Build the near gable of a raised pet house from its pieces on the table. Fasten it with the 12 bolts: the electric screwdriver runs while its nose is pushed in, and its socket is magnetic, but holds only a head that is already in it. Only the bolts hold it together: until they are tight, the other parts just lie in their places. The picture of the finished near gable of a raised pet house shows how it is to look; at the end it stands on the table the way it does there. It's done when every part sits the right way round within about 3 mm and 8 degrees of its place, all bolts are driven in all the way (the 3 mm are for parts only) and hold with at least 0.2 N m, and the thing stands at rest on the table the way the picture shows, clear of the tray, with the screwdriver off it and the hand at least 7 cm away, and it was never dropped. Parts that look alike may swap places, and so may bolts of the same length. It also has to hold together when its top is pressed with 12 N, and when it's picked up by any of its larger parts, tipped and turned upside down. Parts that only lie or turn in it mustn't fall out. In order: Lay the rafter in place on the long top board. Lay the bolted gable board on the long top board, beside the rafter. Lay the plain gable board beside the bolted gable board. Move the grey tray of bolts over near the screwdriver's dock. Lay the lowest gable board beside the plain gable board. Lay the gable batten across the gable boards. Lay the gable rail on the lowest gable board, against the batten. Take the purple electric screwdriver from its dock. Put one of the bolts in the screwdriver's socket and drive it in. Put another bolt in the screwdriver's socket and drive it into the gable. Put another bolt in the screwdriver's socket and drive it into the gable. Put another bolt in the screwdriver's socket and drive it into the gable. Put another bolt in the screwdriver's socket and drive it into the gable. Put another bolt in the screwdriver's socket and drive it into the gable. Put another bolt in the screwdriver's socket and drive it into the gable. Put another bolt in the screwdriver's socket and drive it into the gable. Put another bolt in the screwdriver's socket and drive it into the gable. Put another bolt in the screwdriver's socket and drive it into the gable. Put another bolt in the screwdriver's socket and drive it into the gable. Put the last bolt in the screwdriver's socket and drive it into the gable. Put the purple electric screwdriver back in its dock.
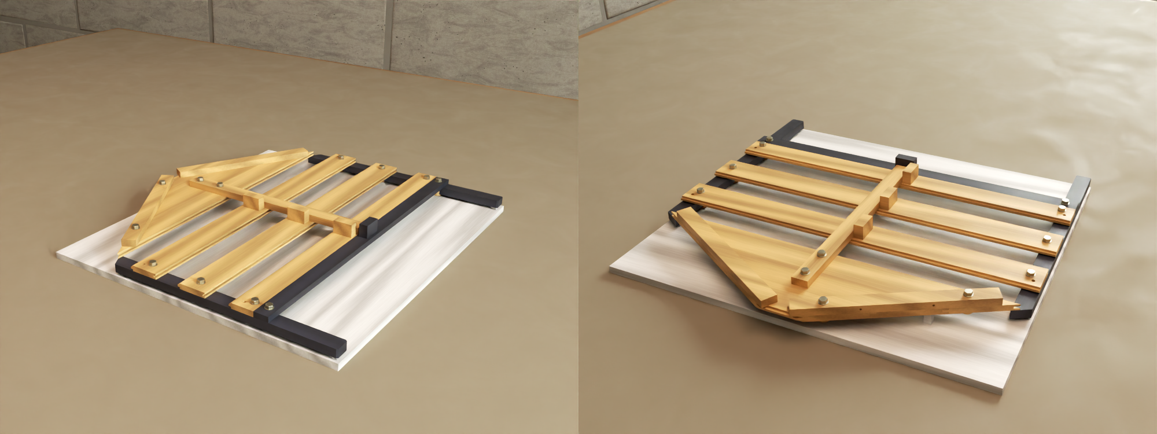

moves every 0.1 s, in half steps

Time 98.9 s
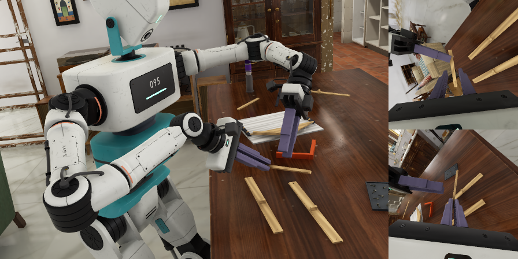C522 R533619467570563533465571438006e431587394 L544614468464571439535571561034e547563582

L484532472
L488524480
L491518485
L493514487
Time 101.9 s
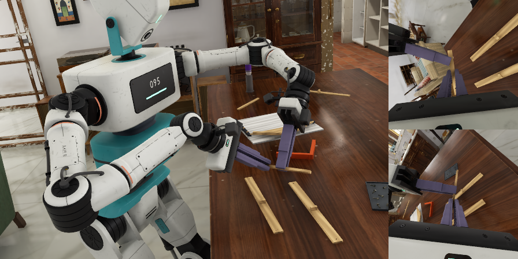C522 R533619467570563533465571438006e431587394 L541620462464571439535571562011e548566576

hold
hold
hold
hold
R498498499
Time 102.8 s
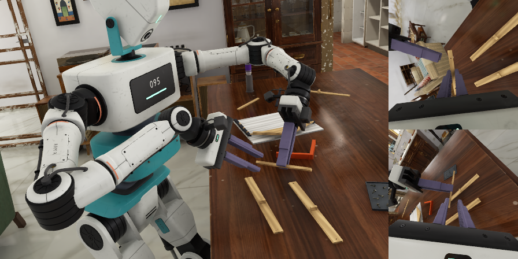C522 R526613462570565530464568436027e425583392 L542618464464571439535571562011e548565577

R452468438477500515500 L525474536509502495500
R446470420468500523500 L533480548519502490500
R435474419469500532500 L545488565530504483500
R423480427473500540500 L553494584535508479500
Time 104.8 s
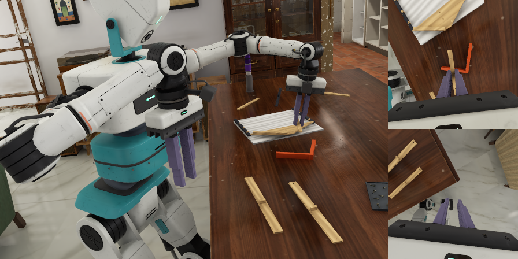C522 R481601426500600501438501422027e420558390 L578635569483598503597518482011e534563616

L533526602499542489500
L535526603498542490500
L535526603496542489500
L534526600496542489500
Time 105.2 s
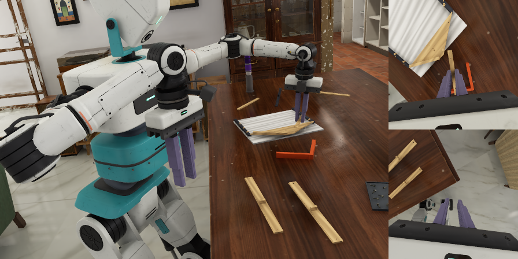C522 R482601426500600501438501422027e420558390 L585640591492600504587509452011e527566625

L533524599495542491500
L531524598495542491500
L529526588495536491500
L524528571495530493500
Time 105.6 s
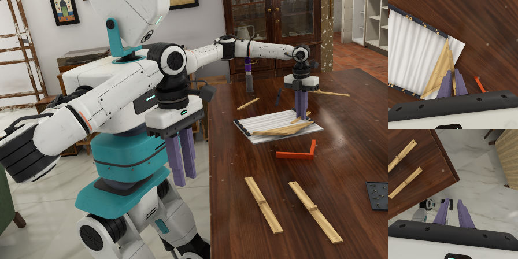C522 R481601426500600501438500422027e420558390 L592646611499600501571502429011e521568631

L514532543498520496500
L506532515
R500500500 L502520501
L500506500500500500500
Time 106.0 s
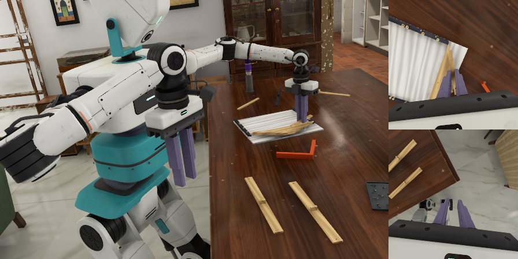C522 R481601426500600501438500422027e420558390 L593651615500600501566501425011e521569631

L500500500
hold
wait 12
L502504501
L502506504
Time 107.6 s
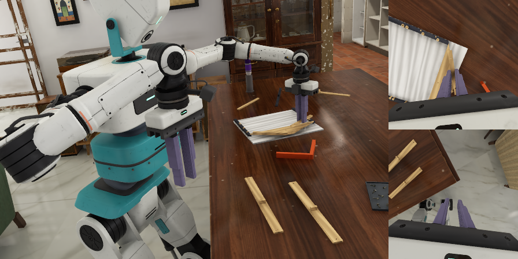C522 R481601426500600500438500422027e420558390 L593652615500600501566500425011e521569631

L501508506
L501508506
L501508506
L501508506
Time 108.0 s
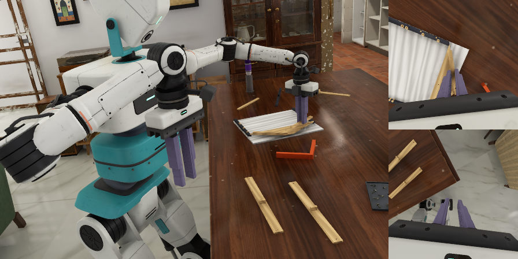C522 R481601426500600500438500422027e420558390 L593653616500600501566500425011e521569630

L501508506
L501508506
L501506506
L500506503
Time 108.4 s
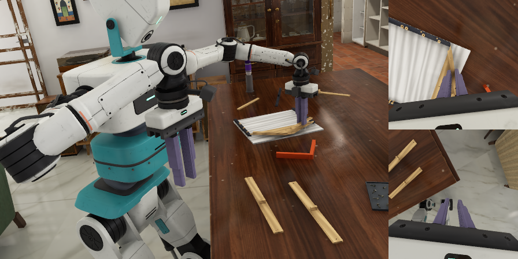C522 R481601426500600500438500422027e420558390 L593655618500600501566500425011e521570630

L500508503e503494497
L502510501
L500510500
L500510500
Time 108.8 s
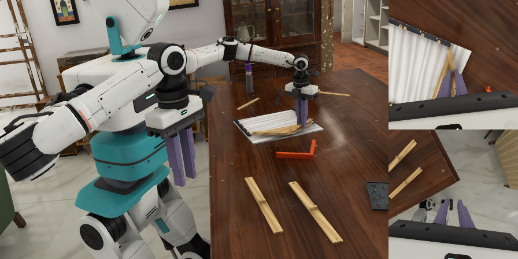C522 R482601426500600501438500422027e420557390 L594657618500600501566501425011e522569630

L500506500
L498504499
L498504499
L500506500
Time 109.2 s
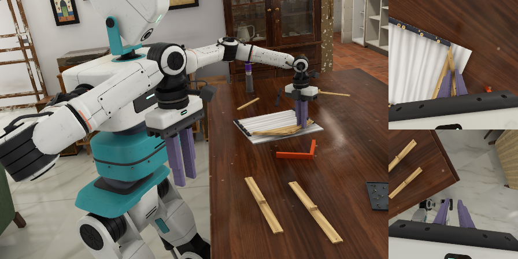C522 R481601426500600501438500422027e420557390 L593658618500600501566501425011e522569630

L500506500
L500506500
L500500500
hold
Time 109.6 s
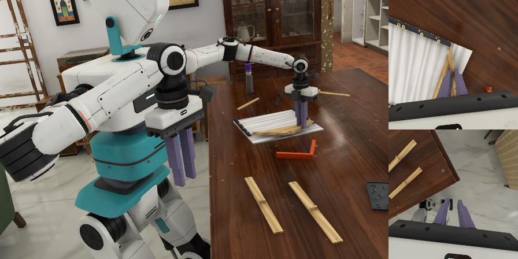C522 R482601426500600500438500422027e420557390 L593659618500600501566501425011e522570629

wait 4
L500502500
L499504502
hold
L496504502
L496504499
L497506497
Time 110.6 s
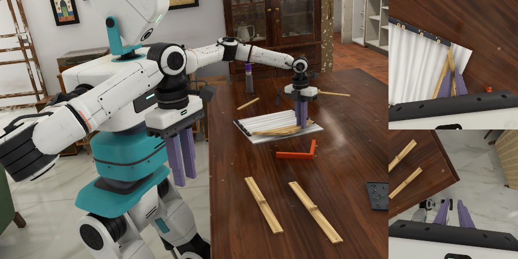C522 R481601426500600501438500422027e420557390 L593659618500600501566500425011e522569630

L500506497
hold
L501504498
L504506498
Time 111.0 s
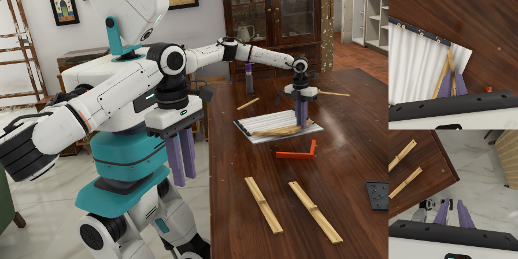C522 R481601426500600501438500422027e420557390 L593659618500600501566501425011e522570630

L503506500
L503506503
hold
L500506503
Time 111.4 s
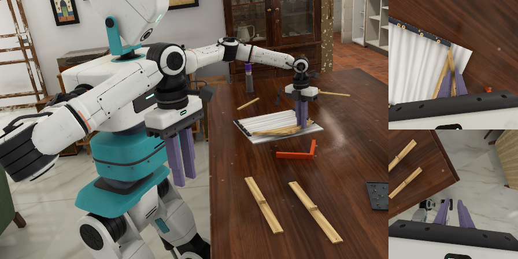C522 R481601426500600501438501422027e420557390 L593659618500600501566501425011e523570629

L499506502
L500506500
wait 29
L500504500500502500514
L500504500500502500513
hold
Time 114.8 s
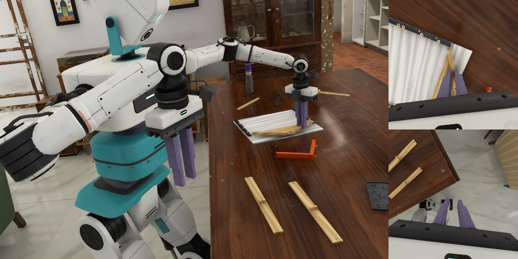C522 R481601426500600501438500422027e420557390 L593659618500600500566500425011e522570629

hold
hold
hold
L499498502
L497480500
